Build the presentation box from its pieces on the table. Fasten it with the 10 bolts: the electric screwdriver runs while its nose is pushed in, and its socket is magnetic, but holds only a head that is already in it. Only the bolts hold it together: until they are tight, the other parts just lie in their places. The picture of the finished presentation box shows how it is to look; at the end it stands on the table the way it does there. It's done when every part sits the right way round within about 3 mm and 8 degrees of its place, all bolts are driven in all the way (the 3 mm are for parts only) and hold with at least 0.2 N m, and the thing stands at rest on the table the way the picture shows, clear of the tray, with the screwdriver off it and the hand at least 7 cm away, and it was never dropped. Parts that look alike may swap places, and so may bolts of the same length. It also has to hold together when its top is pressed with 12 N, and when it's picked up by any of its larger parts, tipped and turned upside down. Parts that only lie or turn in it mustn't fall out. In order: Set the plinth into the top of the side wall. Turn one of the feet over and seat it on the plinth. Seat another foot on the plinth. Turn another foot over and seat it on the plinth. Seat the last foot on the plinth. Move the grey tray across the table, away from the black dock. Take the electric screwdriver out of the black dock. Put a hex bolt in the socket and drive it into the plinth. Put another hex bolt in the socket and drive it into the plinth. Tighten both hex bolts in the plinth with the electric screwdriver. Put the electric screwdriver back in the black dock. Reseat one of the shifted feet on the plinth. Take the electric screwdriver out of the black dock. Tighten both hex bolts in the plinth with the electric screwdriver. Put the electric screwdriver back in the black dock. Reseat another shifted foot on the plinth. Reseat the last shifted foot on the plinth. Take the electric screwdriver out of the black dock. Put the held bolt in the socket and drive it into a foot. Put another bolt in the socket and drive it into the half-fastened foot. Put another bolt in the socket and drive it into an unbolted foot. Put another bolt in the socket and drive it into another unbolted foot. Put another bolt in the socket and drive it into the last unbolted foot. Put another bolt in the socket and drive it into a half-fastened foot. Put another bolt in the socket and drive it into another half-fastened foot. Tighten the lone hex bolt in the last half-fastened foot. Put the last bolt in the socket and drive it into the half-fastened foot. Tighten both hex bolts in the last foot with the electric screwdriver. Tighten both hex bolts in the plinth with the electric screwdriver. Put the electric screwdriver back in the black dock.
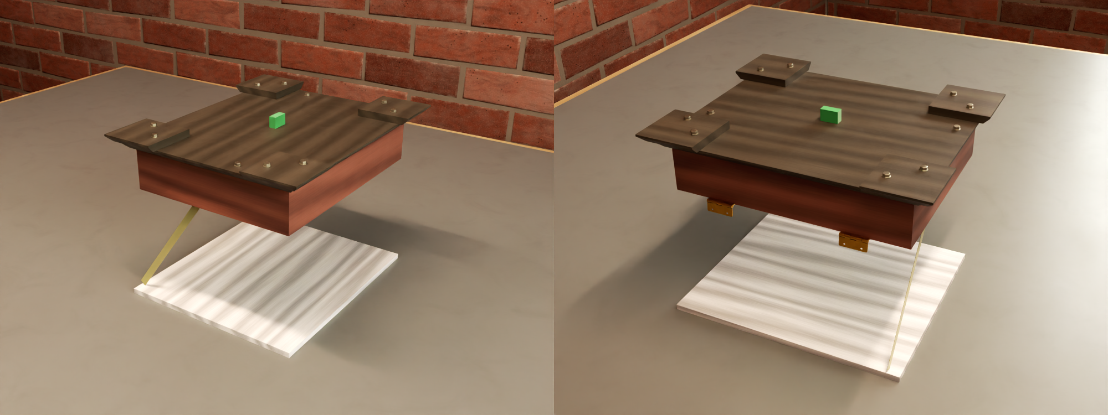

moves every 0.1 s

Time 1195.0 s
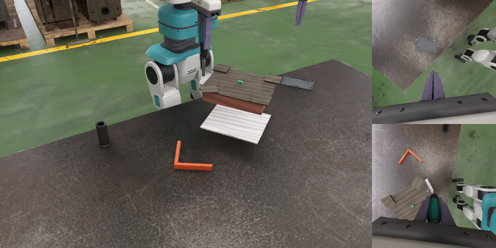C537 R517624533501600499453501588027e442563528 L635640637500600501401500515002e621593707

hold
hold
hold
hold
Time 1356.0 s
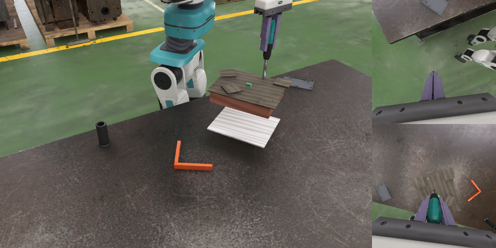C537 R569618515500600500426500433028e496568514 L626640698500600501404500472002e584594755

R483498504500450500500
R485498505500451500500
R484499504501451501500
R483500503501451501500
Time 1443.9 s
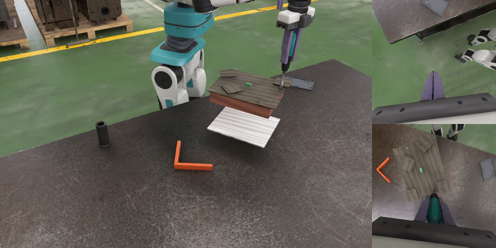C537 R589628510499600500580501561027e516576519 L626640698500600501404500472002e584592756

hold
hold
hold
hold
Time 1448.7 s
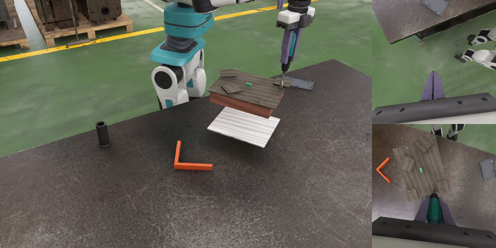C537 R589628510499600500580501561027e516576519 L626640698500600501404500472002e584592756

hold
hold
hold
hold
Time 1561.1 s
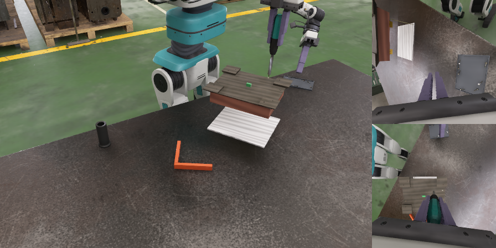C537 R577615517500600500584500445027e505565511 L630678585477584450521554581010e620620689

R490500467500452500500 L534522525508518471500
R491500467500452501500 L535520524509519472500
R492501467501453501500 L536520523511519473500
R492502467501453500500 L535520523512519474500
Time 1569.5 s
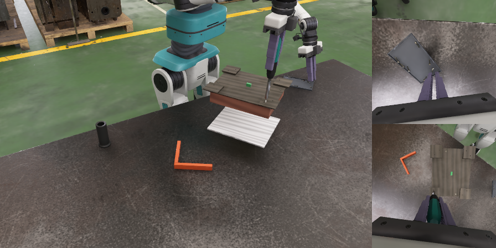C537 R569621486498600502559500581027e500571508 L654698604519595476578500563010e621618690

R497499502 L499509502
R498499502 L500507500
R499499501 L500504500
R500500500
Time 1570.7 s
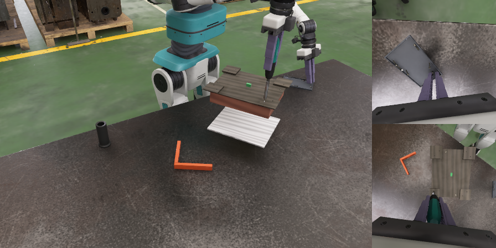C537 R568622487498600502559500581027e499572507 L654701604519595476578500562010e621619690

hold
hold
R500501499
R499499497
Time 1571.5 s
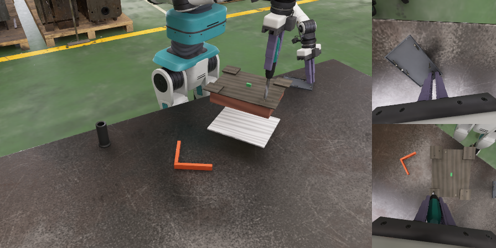C537 R568622487497600501559500581027e500571507 L654701604519595476578500562010e621619690

R498500499
R501501496
R503500498
R502499503
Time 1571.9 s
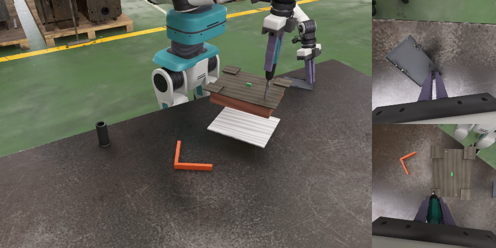C537 R568622487497600502559500581027e500572507 L654701604519595476578500562010e621619690

R499498503
R497498500
R499499498
R502500498
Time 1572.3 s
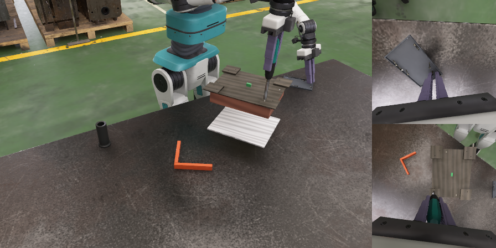C537 R568622486498600502559500581027e499572507 L654701604519595476578500562010e621619690

hold
R500500501
R499500502
hold
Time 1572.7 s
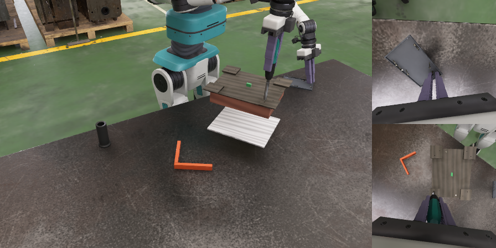C537 R568622487498600502559500581027e499572507 L654701604519595476578500562010e621619690

hold
hold
hold
L500500500500500500497
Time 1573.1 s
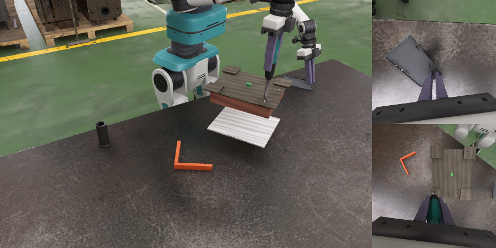C537 R568622487498600502559500581027e499572507 L654701604519595476578500562010e621619690

R500500500
R500502500
R499504500e497499499
R499506500
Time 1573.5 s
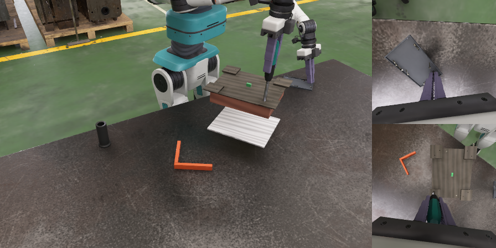C537 R568624487498600502559500581027e499572507 L654701604519595476578500562004e621619690

R500506500
R501507500500499500500
R501507500500498500500
R500506499500498500500
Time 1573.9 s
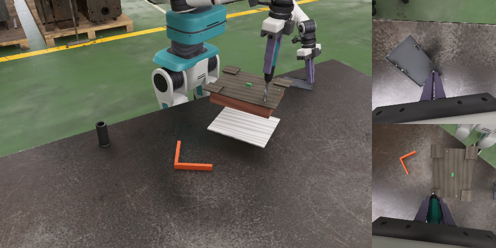C537 R568625487498600501558500582027e499572507 L654701604519595476578500562004e621619690

R500505499500498500500 L499500500502500501500
R500505499500498500500 L498500501503500503500
R500505499500497500500 L497501501506500505500
R500506499500497500500 L496502501509499507500
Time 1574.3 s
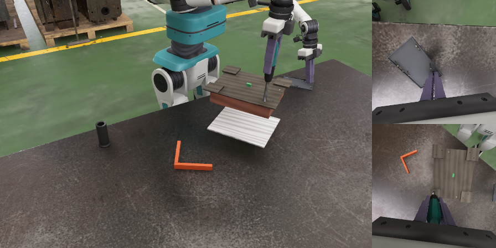C537 R568625487498600501555500584027e499572507 L653701605514597483578500563004e621619687

R500506499500498500500 L496502501512499509500
R500505499500498500500 L497501501513500510495
R500505500500497500500 L499501500510501508500
R500505500500497500500 L500501500507500505500
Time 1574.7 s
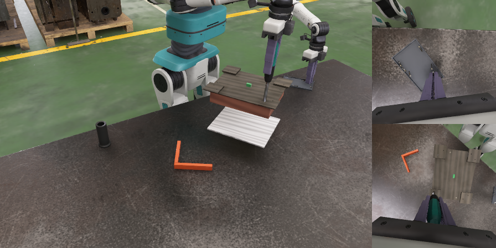C537 R568625487498600501551500586027e498572507 L652702605501600499578500562004e624620675

R500505500500498500500 L500501500504500503500
R500505499501498500500 L501500499501500501500
R500505500500498500500
hold
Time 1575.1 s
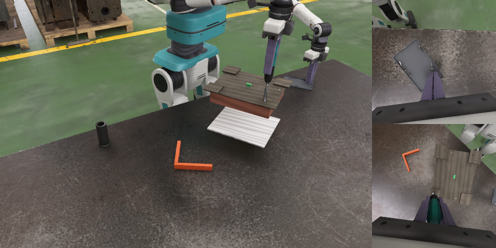C537 R568625487498600501549500587027e498573507 L652702605500600501578500563002e624621672

R500504500
R500504499501500500500
L500499500
L499497500
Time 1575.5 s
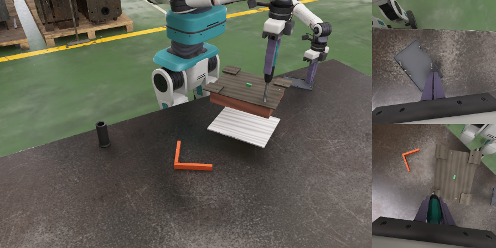C537 R568625487498600502549500587027e498573507 L652701605500600501578500563002e624620673

L499492500
L499487499
L496485496499497502500
L492484493497494504500
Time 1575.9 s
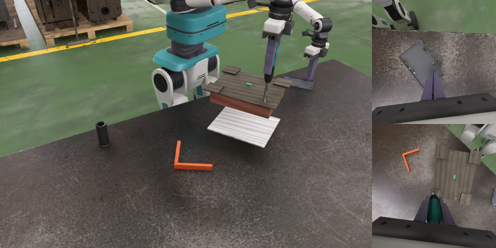C537 R568625487498600501549500587027e498573507 L650695604498600499576502565002e625619674

L486485490494490507500
L480487487492486509500
L477488483492484511500
L477487481492483513500
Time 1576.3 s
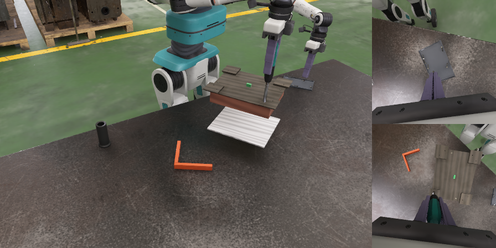C537 R568625487498600501549500587027e498573507 L642689597486598486559520579002e624619677

L476486480492483514500
R500503500 L476485480493483514500
R500502500 L475485480493484515500
R500500500 L475485480494484516500
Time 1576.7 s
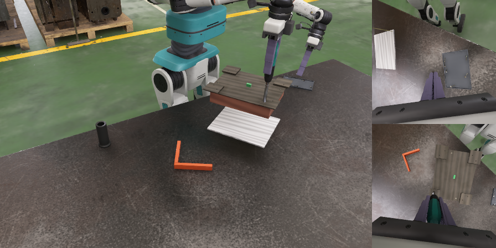C537 R568625487498600502549500587027e498573507 L631683589470591470530539587002e623621678

R500500500 L476485480495485516500
L476485480495485517500
R501500500 L476485481496485517500
L477484481496486517500
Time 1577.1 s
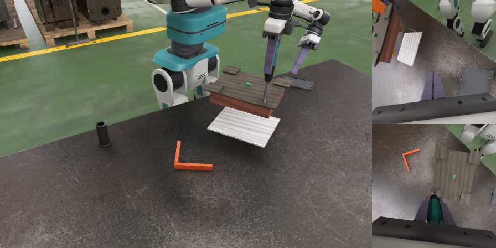C537 R568625487498600502549500587027e498572507 L620676580457579456499548588002e621624679

L478483481496487518500
L479483481497488519500
L478483481498488520500
L476483481498489520500
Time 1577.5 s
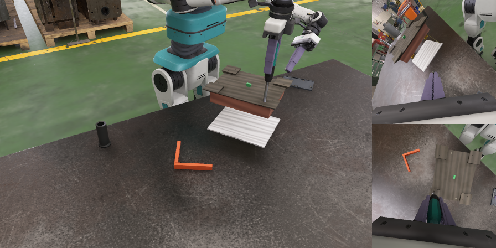C537 R568625487498600502549500587027e499572507 L610668572446563444468546583002e619627679

L475484481498490520500
L476484482499490521500
L477484483500491521500
L477483483500492521500
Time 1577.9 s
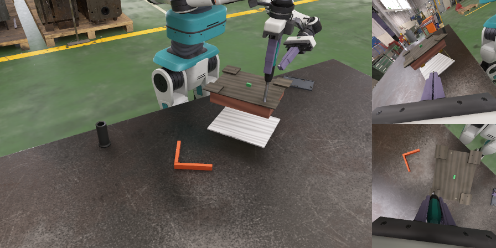C537 R568625487498600502549500587027e499572507 L600661564438544435444532576002e615632678

L478483482500493522500
L477483483500494522500
L479483484500495521500
L481485486500496520500
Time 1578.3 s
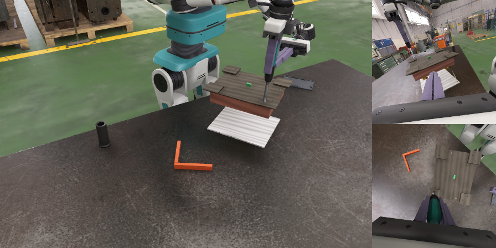C537 R568625487498600502549500587027e499572507 L590653556432522430430511571002e611638675

L485488489501497516500
L490492492501498511500
L495496496500499506500
hold
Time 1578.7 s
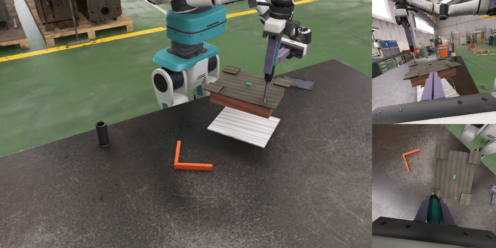C537 R568625487498600502549500587027e499572507 L586650554431513428428499569002e608642673

hold
hold
hold
R500501500
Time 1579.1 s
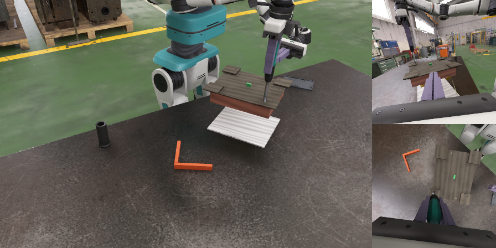C537 R568625487498600502549500587027e499572507 L586650554431513428428500569002e608642673

R500504500
R501507501
R501508500
hold
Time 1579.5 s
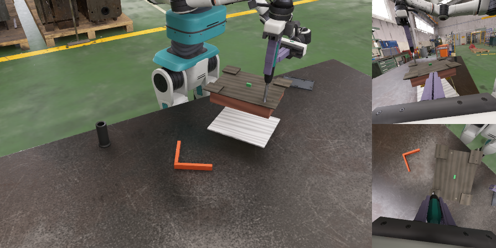C537 R568626487498600501549500587027e499573507 L586650554431513428428500569002e608642673

hold
hold
R501506499
hold
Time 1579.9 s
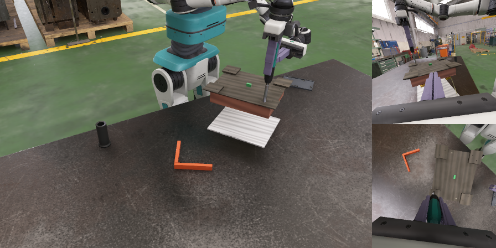C537 R568626487497600502549500587027e499573507 L586650554431513428428500569002e608642673

hold
R500506500
hold
hold
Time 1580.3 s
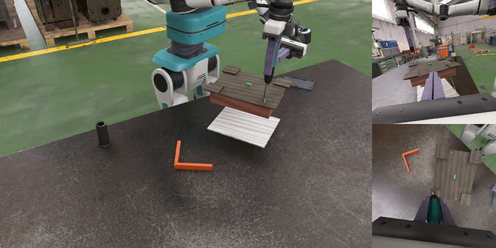C537 R568626487498600501549500587027e499573507 L586650554431513428428500569002e608642673

hold
R501506500
hold
R500505500
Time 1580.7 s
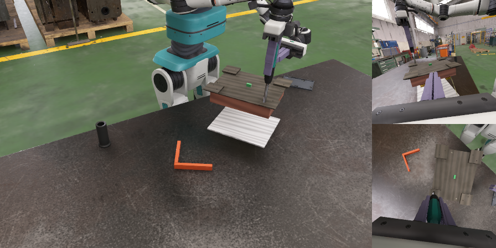C537 R568626487497600501549500587027e499573507 L586650554431513428428500569002e608642673

R500502500
R499499500
R500499500
R500500500
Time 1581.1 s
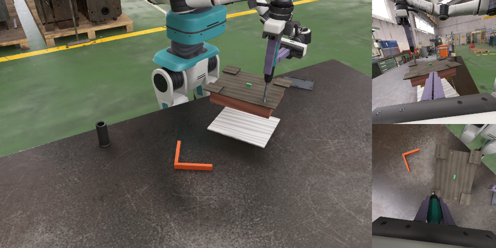C537 R568625487498600501549500587027e498573507 L586650554431513428428500569002e608642673

hold
hold
hold
hold
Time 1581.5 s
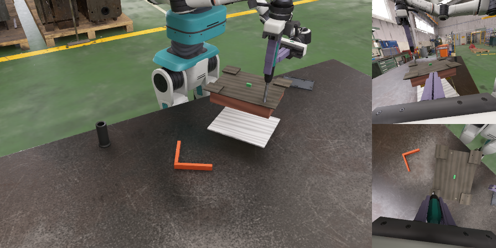C537 R568625487498600501549500587027e498573507 L586650554431513428428500569002e608642673

hold
R500500500
R500499500
R500498500
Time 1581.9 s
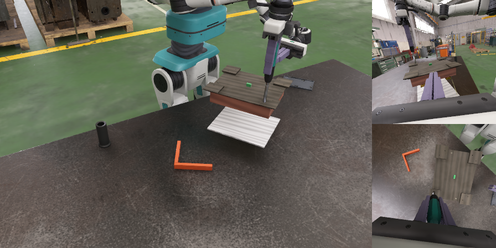C537 R568625487498600502549500587027e498573507 L586650554431513428428500569002e608642673

hold
hold
hold
hold
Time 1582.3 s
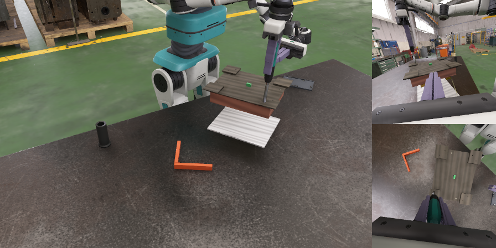C537 R568625487498600502549500587027e498573507 L586650554431513428428500569002e608642673

R500498500500501500500
R500498500500518500500
R500498501500539500500
R500498501500550500500
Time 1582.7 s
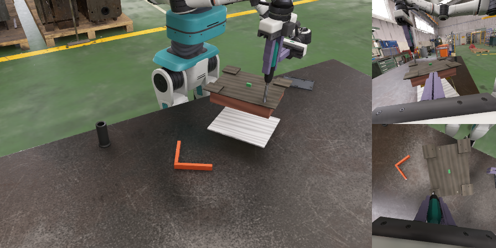C537 R568625487498600502579500562027e498573507 L586650554431513428428500569002e608642673

R500498501500552500500
R501498501500552500500
R501498501500553500500
R501498500500553500500
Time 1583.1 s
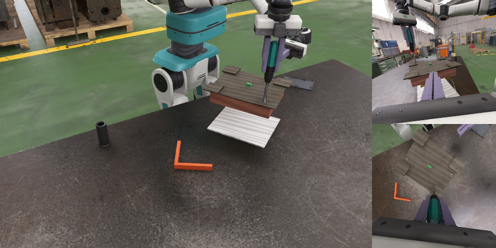C537 R568625487500600503599500486027e497573506 L586650554431513428428500569002e608642673

R501498500500552500500
R501498500500552500500e496495500
R501497500500553499500
R501498500500553499500
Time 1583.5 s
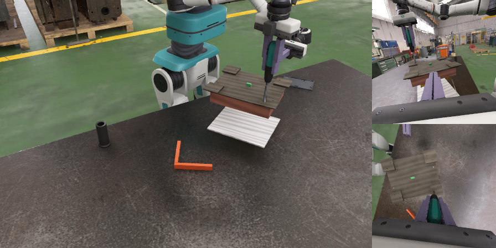C537 R568625486502600502558500419027e496572506 L586650554431513428428500569002e608642673

R501498500500553500500
R501498500500553500500
R501498500499552500500
R500498500500552499500
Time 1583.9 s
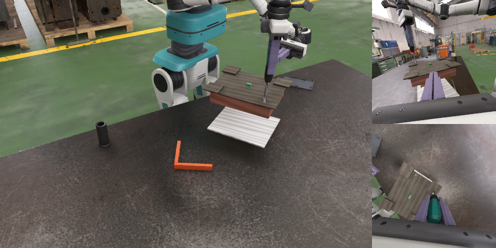C537 R568625486502600499482500402027e496571506 L586650554431513428428500569002e608642673

R500498500500553499500
R500498500500553500500
R500498500500552500500
R499498500500552500500
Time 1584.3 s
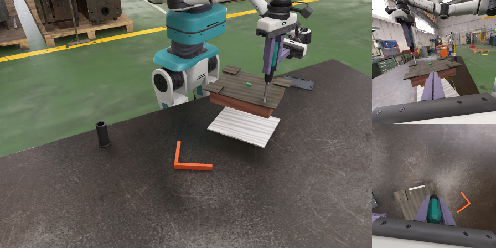C537 R568625486501600498417500445027e496571506 L586650554431513428428500569002e608642673

R499498500500551500500
R500498501500535500500
R500498501500514500500
R500499501
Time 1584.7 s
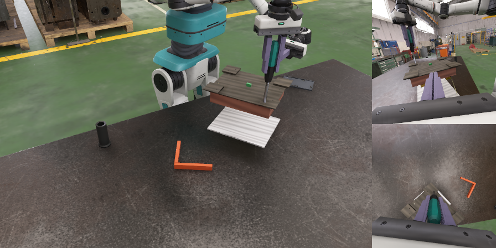C537 R568625486500600497401499483027e496570506 L586650554431513428428500569002e608642673

R500500500
hold
hold
hold
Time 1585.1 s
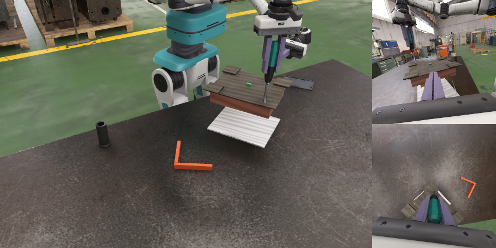C537 R568625486500600498401500483027e497570506 L586650554431513428428500569002e608642673

hold
hold
hold
hold
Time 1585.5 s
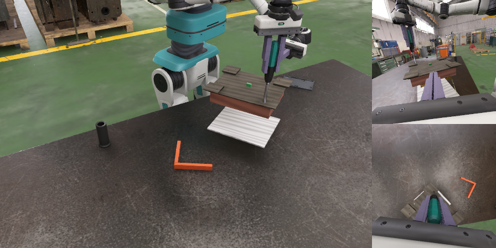C537 R568625486500600498401500483027e497570506 L586650554431513428428500569002e608642673

hold
R500501500
hold
hold
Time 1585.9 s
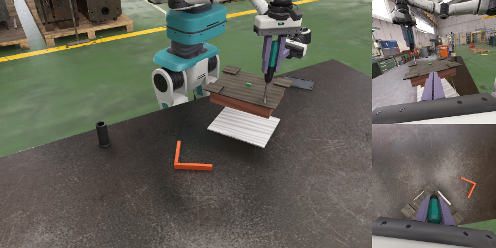C537 R568625486500600498401500483027e497570506 L586650554431513428428500569002e608642673

hold
hold
hold
hold
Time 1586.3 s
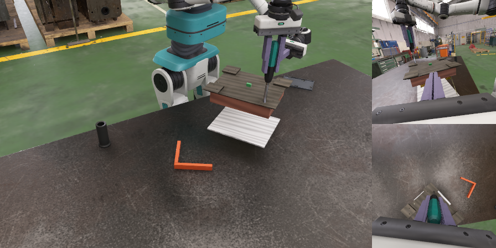C537 R568625486500600498401500483027e497570506 L586650554431513428428500569002e608642673

R500502500
hold
R500503500
hold
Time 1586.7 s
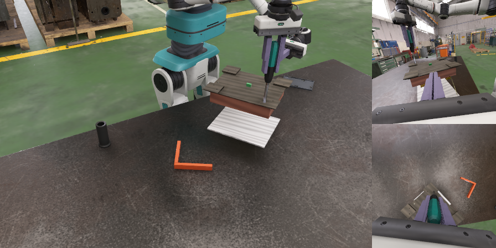C537 R568625486500600498401500483027e496570506 L586650554431513428428500569002e608642673

hold
hold
hold
hold
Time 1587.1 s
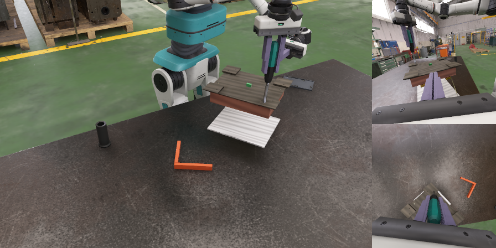C537 R568625486500600497401500483027e496570506 L586650554431513428428500569002e608642673

hold
R501502500500501500500e499497500
R501502500500516500500
R500502500500537500500
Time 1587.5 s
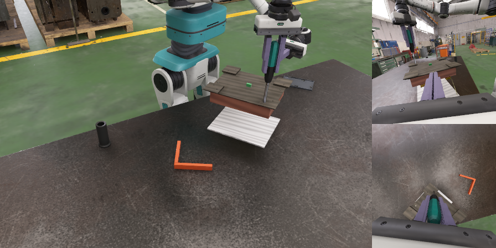C537 R568625486499600497400499501027e497569507 L586650554431513428428500569002e608642673

R500502500500547499500
R500502500500548499500
R500502500500545500500
R500502501500541500500
